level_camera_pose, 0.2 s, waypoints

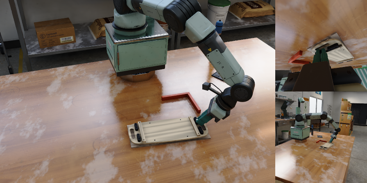R 251 745 820, -48 85 21, -36 2 -93, 6. Camera 1541, 0 59 81, 100 0 0
R563686455452585521464502407006

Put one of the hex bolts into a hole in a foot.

R563687456452585520464502407004
